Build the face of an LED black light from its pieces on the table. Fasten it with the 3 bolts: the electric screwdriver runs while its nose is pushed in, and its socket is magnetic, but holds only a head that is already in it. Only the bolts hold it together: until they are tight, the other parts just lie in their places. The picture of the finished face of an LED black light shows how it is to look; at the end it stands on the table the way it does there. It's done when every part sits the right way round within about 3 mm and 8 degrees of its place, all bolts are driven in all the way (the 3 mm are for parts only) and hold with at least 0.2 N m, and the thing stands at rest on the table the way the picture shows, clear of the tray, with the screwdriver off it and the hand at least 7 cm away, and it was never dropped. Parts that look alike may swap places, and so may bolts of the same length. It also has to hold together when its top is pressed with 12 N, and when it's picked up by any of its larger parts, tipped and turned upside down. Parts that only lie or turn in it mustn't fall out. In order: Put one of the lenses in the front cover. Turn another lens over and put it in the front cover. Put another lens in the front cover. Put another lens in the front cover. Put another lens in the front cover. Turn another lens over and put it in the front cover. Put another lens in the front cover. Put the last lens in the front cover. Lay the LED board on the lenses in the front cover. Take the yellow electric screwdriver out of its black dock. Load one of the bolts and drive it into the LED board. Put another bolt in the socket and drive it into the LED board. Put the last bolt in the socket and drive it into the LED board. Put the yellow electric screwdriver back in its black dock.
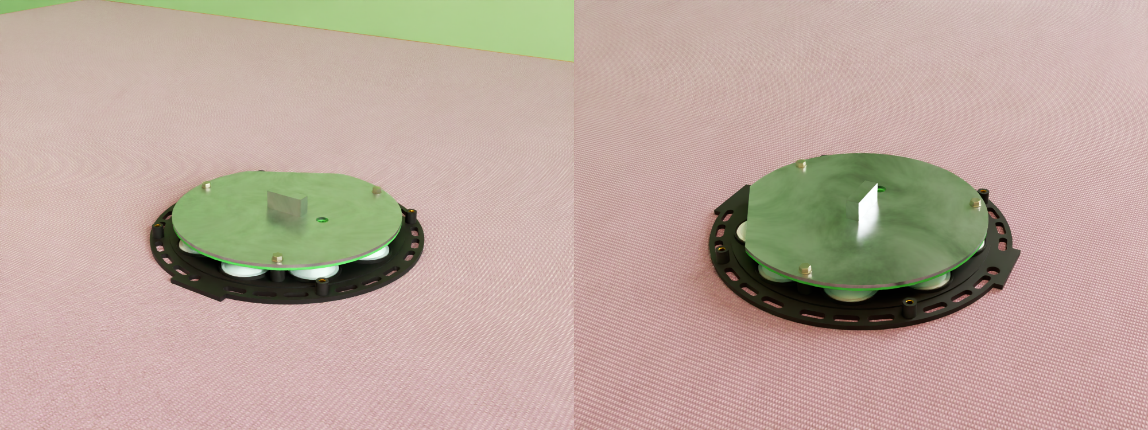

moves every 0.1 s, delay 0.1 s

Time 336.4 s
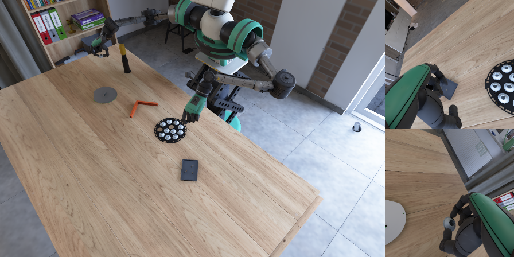C548 R363703572500600500400500506014t517527606i517567607m506545564r490542558l479541553e428675644 L500706453500600499559500581026t517482607i516424607m506456574r490459566l479461560e600667472

R515501458500494500500
R515500457500494500500
R517500457500494501500e495505471
R520500459499494501500
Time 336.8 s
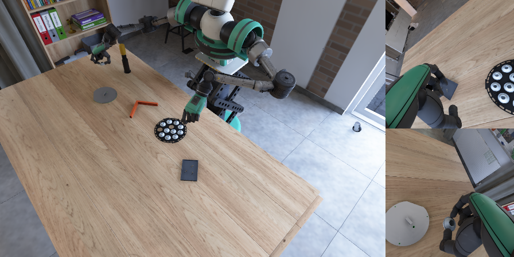C548 R370703554500600500400500497014t517527606i517567607m506545564r490542558l479541553e426681631 L500706453500600499559500581026t517482607i516424607m506456574r490459566l479461560e600667472

R522499461499494500500
R524498462500494500500
R525499463500494500500
R527499464500493500500t499504498
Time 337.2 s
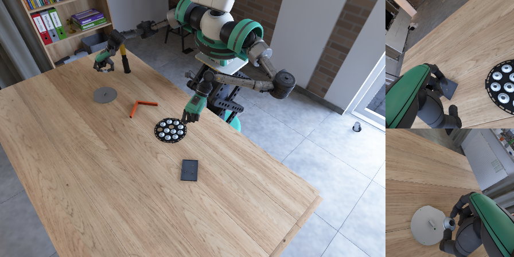C548 R381703534499600500401499487014t517527606i517567607m506545564r490542558l479541553e425683615 L500706453500600499559500581026t517482607i516424607m506456574r490459566l479461560e600667472

R529499466500493500500
R531499467499494500500
R532499469499494500500e504501477
R534499470500494500500
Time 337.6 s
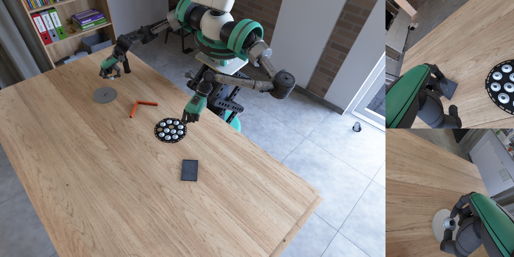C548 R394703520499600499403499478014t516527606i517567608m506545564r490542558l479541553e427685605 L500706453500600499559500581026t517482607i516424607m506456574r490459566l479461560e600667472

R535499470500494499500
R536500470500494499500
R536500472500494500500
R536500473500494500500e508500477
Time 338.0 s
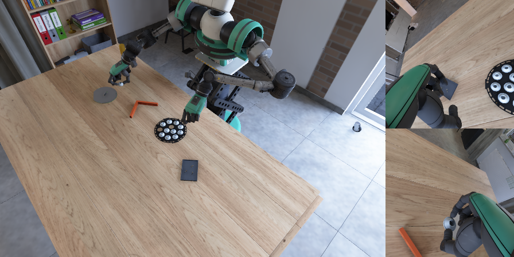C548 R409703507500600500405500469014t516527606i517567608m506545564r490542558l479541553e430686594 L500706453500600499559500581026t517482607i516424607m506456574r490459566l479461560e600667472

R536501474500494500500
R536501475500495500500
R536501476499495500500t501503499i500497499
R535502475499494500500i500498500
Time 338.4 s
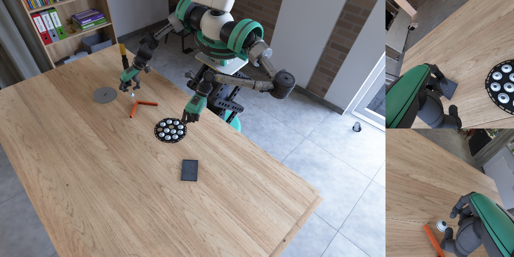C548 R425703496500600500408500461009t516530605i518564606m506545564r490542558l479541553e435686584 L500706453500600499559500581026t517482607i516424607m506456574r490459566l479461560e600667472

R497499502500500500500t501501500
Rt501502500i500498500
R489499509i500498500
Rt500502500i500498500
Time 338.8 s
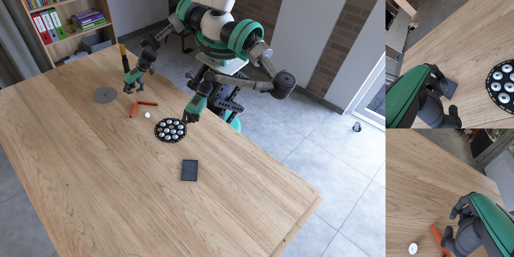C548 R426703495500600499408499460006t517532605i518562606m506545564r490542558l479541553e435686584 L500706453500600499559500581026t517482607i516424607m506456574r490459566l479461560e600667472

Rt500502500i500498500
Rt500499502i500501502m500499509r500498507l501499506
Ri500502501
Rt500498501m500499508l500499505
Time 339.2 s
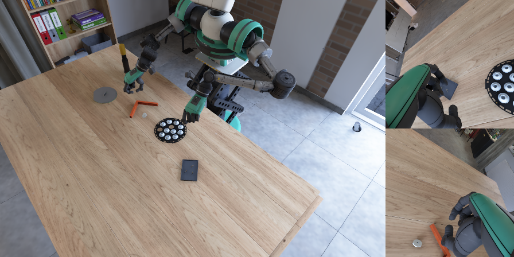C548 R427703495500600499408499460004t518533606i518561607m507544569r490540562l479540556e435686584 L500706453500600499559500581026t517482607i516424607m506456574r490459566l479461560e600667472

Rm500500502
Rm500500502r500500502l500500501
Rl500500501
hold
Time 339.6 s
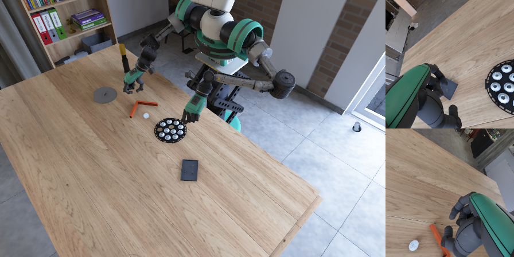C548 R426703495500600499408499460006t518532606i518562607m507543574r490540566l479539559e435686584 L500706453500600499559500581026t517482607i516424607m506456574r490459566l479461560e600667472

hold
hold
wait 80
R501501500t500499500i499501500
R502506501500498500500
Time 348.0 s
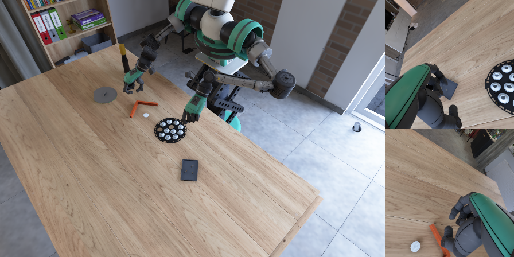C548 R426703495500600499408499460006t518532606i518562607m507543575r490540566l478539559e435686584 L500706453500600499559500581026t517482607i516424607m506456574r490459566l479461560e600667472

R504513502500494500500t500496500i499503500
R506521503500490500500i500503500
R507529504500488500500t500497500i500503500
R507535505500486500500t499495500i499505500e498512523
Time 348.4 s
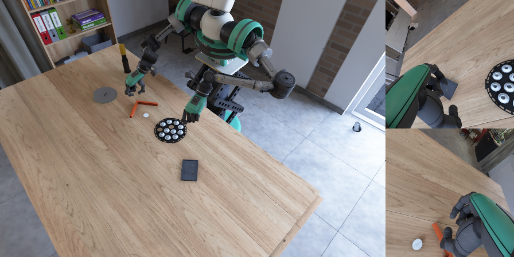C548 R428709496500600500412499453011t518529606i518565608m507544575r490540566l478539559e435689587 L500706453500600499559500581026t517482607i516424607m506456574r490459566l479461560e600667472

R508537506500484500500t499497500i499503500
R509538505500483500500t499494500i499506500
R509537504500484500500t500497500i500503500
R508532503500486500500t499494500i499506500
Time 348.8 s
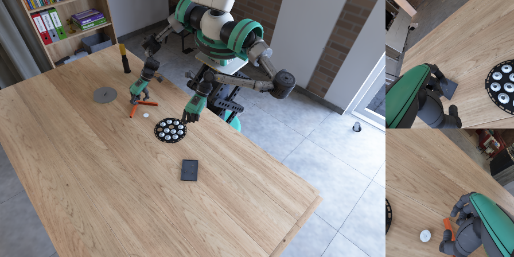C548 R431725498499600500425499434018t517524606i517570608m507544575r490540566l478539559e435694597 L500706453500600499559500581026t517482607i516424607m506456574r490459566l479461560e600667472

R506527502500489499500
R504524501499494499500
R503522501
R502517501500500500500
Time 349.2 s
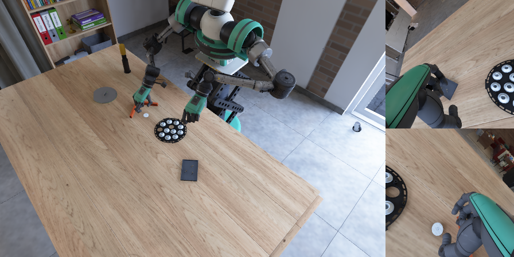C548 R434737499500600500437500422026t516519606i516575608m507544575r490540566l478539559e436698602 L500706453500600499559500581026t517482607i516424607m506456574r490459566l479461560e600667472

R501512500
R500506500
hold
hold
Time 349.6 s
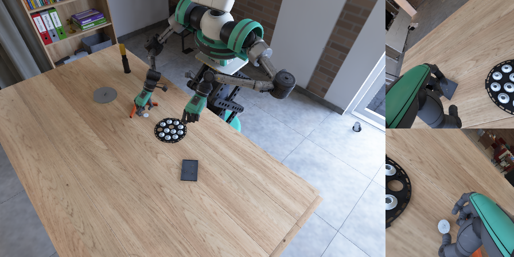C548 R435743499500600500437500422026t516519606i516576608m507544575r490540566l478539559e437700603 L500706453500600499559500581026t517482607i516424607m506456574r490459566l479461560e600667472

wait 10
R501501500
R501505500e499499500
R500510500
R499510501
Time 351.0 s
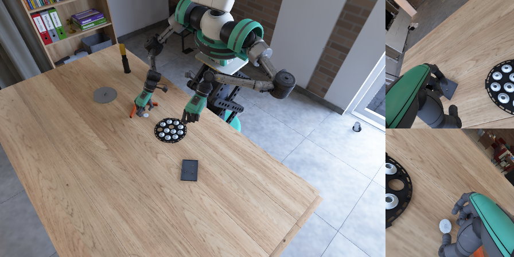C548 R435745499500600500437500422026t516519606i516576608m507544575r490540566l478539559e437700603 L500706453500600499559500581026t517482607i516424607m506456574r490459566l479461560e600667472

R500508501
R500507501
R501507500
hold
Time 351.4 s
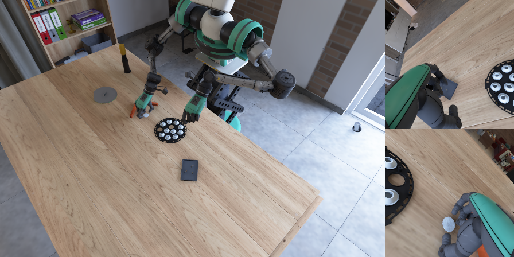C548 R435749499500600500437500422026t516519606i516576608m507544575r490540566l478539559e438701603 L500706453500600499559500581026t517482607i516424607m506456574r490459566l479461560e600667472

R500501500
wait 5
Ri500499500
Rt500501500
Rt500502500i500497499m500500498r500500498l500500499
Rt501504500i501496499m500500497r500500497l501500497
Ri501496499m500500497
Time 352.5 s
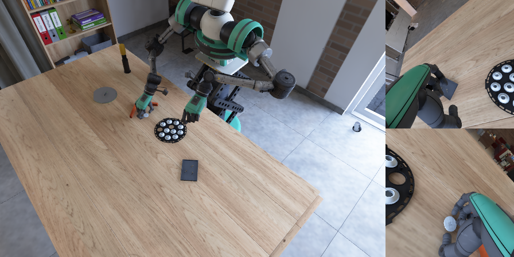C548 R435749499500600500437500422023t516520606i517573607m507544573r490540565l479539558e438701603 L500706453500600499559500581026t517482607i516424607m506456574r490459566l479461560e600667472

Rt501503500m500500497r500500497l501501497
Ri500498500m500500497r500500497l500500498
Rt500502500i500498500m500500497r500500497l500500498
Rt500502499i500497500m500500497r500500497l500500498
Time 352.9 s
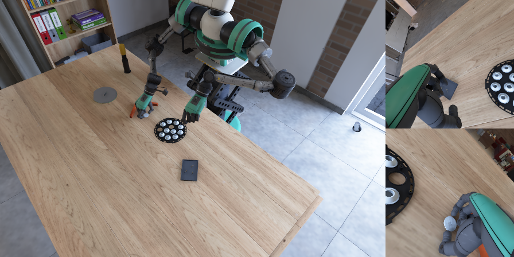C548 R435749499500600500437500422018t517524606i517570607m507544569r490540561l479540555e438701603 L500706453500600499559500581026t517482607i516424607m506456574r490459566l479461560e600667472

Rt500503500i500497500m500500497l500501498
Rt500502500m500500497r500501498l500501498
Rt500503500i500498500m500501498
Ri500497499r500501499
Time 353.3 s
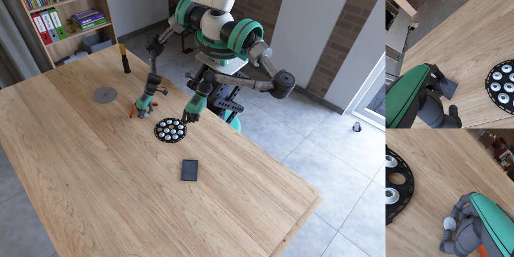C548 R435749499500600500437500422015t517526606i517567607m507544566r490540559l478541553e438701603 L500706453500600499559500581026t517482607i516424607m506456574r490459566l479461560e600667472

Rt501503499m500501499r500501499
hold
Rt501504499r500501499
Ri500496499r500501499
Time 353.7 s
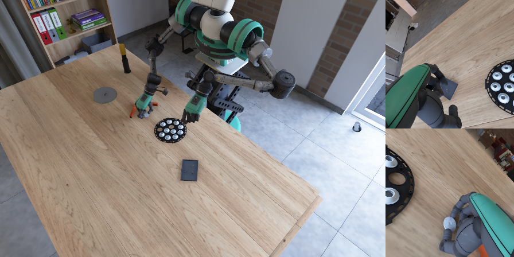C548 R435749499500600500437500422015t517526606i517567607m507545565r490541558l478541553e438701603 L500706453500600499559500581026t517482607i516424607m506456574r490459566l479461560e600667472

hold
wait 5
Rt500503499
Ri501496499
hold
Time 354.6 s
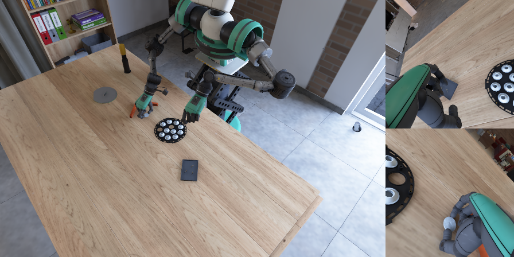C548 R435749499500600500437500422015t517527606i517567607m507545565r490542557l478541552e438701603 L500706453500600499559500581026t517482607i516424607m506456574r490459566l479461560e600667472

hold
hold
hold
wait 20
R500497500 L499500501502499500500
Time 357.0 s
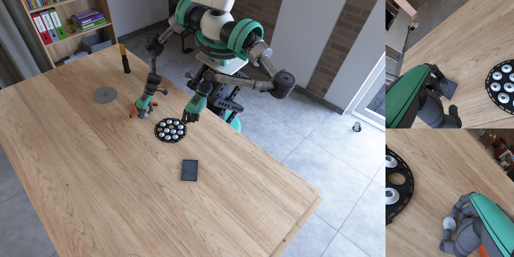C548 R435749499500600500437500422015t517527606i518567607m507545565r490542557l478541552e438701603 L500706453500600499559500581026t517482607i516424607m506456574r490459566l479461560e600667472

R501492501 L496500503504498500500
R500483501 L493501505508497500500
R500474501 L489502507512496500500
R501472502498500498500 L487502509514495500500
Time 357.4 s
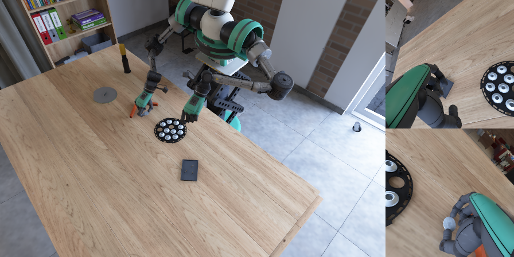C548 R435744499500600500437500422015t517526607i518567608m507545565r490542557l478541552e438700604 L498707455500600509556493583026t517482607i516424607m506456574r490459566l479461560e597669472

R502476503495501495500 L486502511516494500500
R501481504492503491500 L486503511517493500500
R501486505490503488500e496499519 L486504511517493500500
R501490505489503486500 L486504511516493500500
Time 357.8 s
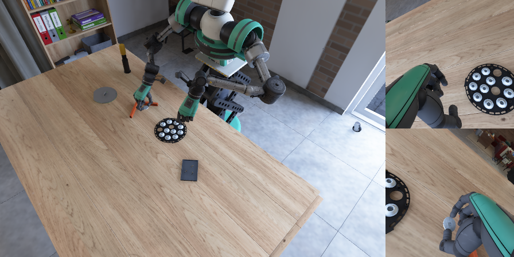C548 R436734501512599489434499425015t517526607i518567608m507545565r490542557l478541552e435699609 L491709461497594535547470583026t517482607i516424607m506456574r490459566l479461560e587675470

R501490504488503486500 L486504512516493501500
R501490504488503486500 L486504511517493501500
R501490505488503486500 L486505510517494500500
R501489505488503486500 L485505511517494500500
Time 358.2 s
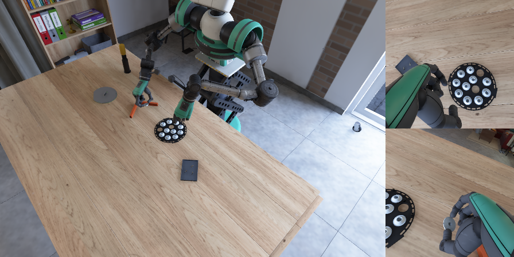C548 R437730502529592473431500427015t517526607i518567608m507545565r490542557l478541552e435700616 L485710466492584554540453578026t517482607i516424607m506456574r490459566l479461560e582678470

R501489506488503487500 L485505512517493500500
R502489506488503487500t499503499 L485505512517493500500
R502489505488503486500 L486504512517493501500
R502489505488503486500 L487504512517493501500
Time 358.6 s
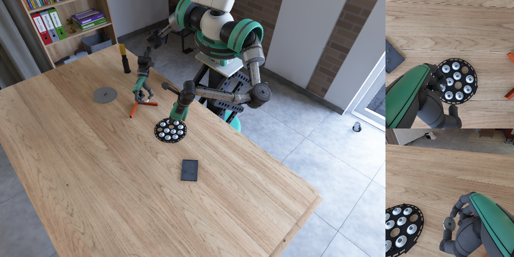C548 R438724503547576454428503431015t517527607i518567608m507545565r490542557l478541552e438701627 L477712473485564575532432565026t517482607i516424607m506456574r490459566l479461560e575683471

R502490505488504486500 L487505511517493500500
R502491505489503487500e505500516 L486505511516493500500
R502491504490503489500 L486505512516494500500
R501493503492502491500 L486505512517494500500
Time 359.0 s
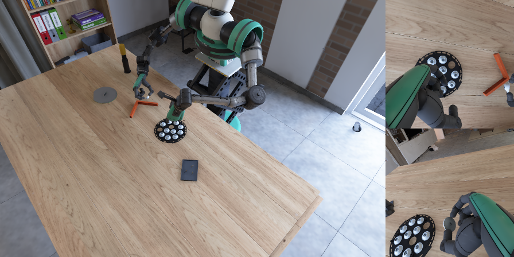C548 R439719505556560443426505433015t516527607i518567608m507545565r490542557l478541552e439701632 L472713477477547585527419552026t517482607i516424607m506456574r490459566l479461560e571687472

R501495502494501493500 L486505513517493501500
R501497502497501496500t501503498 L486505513517493501500
L486506513517493500500
L487506513517493500500
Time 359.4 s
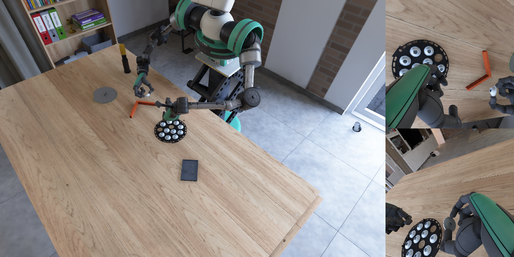C548 R440717506560550437425507434015t517527607i518567608m507545565r490542557l478541552e441702636 L465714483468523592524408532026t517482607i516424607m506456574r490459566l479461560e567692475

Rt500503499 L487505513517493500500
L487505513517493500500e495510508
L486505513517493501500
L486506514517493501500
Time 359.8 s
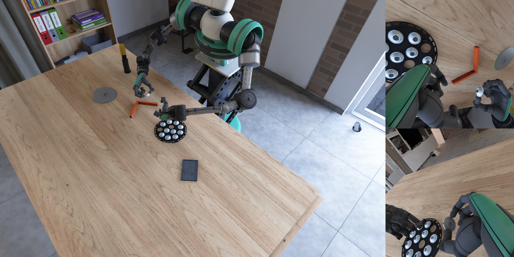C548 R440717506560550437425507434014t517527607i518567608m507545565r490542557l478541552e441702636 L458716489457496590523403507026t517482607i516424607m506456574r490459566l479461560e564698480

L487506514517493500500
L487506514517493500500
L486505514517493500500
L485505515517493500500
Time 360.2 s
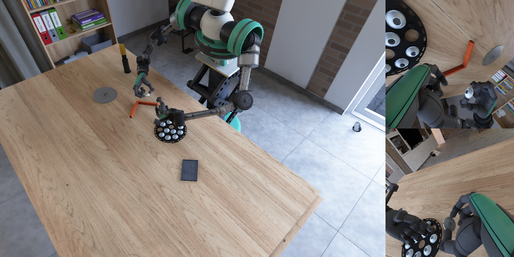C548 R440717506560550437425507434014t517527607i518567608m507545565r490542557l478541552e441702636 L451718495449474582524404484026t517482607i516424607m506456574r490459566l479461560e561705486

L486505515516493500500
R500500500 L487505514516494500500
L489504513514494501500
L491503511511495501500
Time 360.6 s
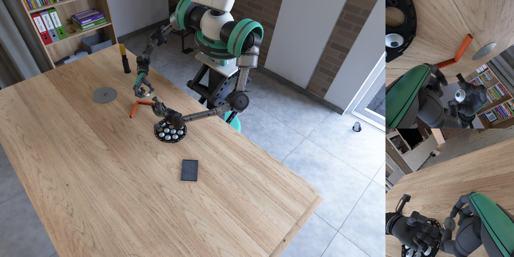C548 R440717506560550437425507434014t517527607i518567608m507545565r490542557l478541552e441702636 L445719500443457570526410466026t517482607i516424607m506456574r490459566l479461560e559709491

L494502508508497500500
L496501504505498500500
hold
hold
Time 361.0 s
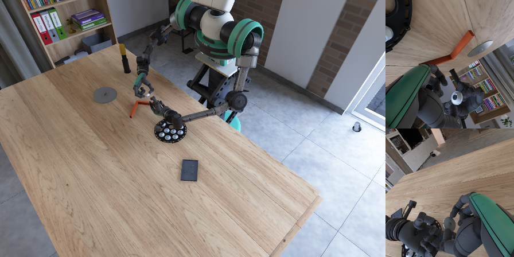C548 R440717506560550437425507434014t517527607i518567608m507545565r490542557l478541552e441702636 L443719503440450562528414458026t517482607i516424607m506456574r490459566l479461560e558712496

hold
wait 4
Ri500496498
hold
hold
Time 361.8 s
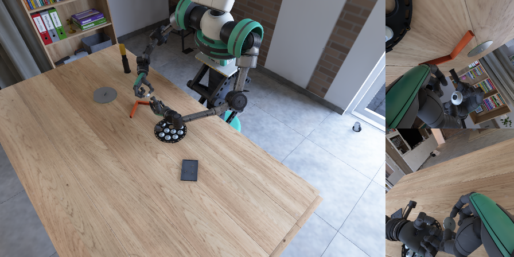C548 R440717506560550437425507434015t517527607i517567607m507545565r490542557l478541552e441702636 L443719503440450562528414458026t517482607i516424607m506456574r490459566l479461560e558712496

hold
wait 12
L497497504
L493494508t500499500i500501500
L491493509
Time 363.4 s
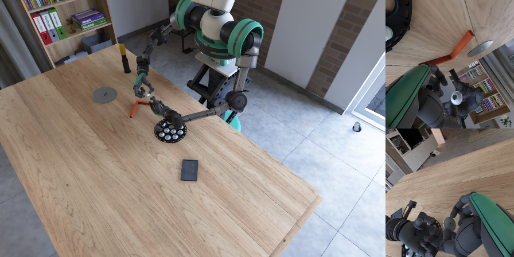C548 R440717505560550437425507434015t517526607i517567607m507545565r490542557l478541552e441702636 L442719504440450562528414458026t517482607i516424607m506456574r490459566l479461560e557712496

L492493508
L494494507t499498500i500501500
L495496506t500496499i501504499m500500497r500500497l500500498
L497497504l500500497
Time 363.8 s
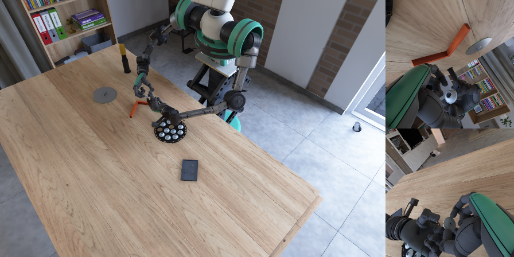C548 R440717506560550437425507434015t517526607i517567607m507545565r490542557l478541552e441702636 L439716507440450562528414458025t516481607i516425607m506456574r490459566l479461560e555712497

Lt500497499m500500497r500500497
Lt500502501i499498501m500500502r500500502l500500502
Lt500502501r500500502l500500502
Lr500500502
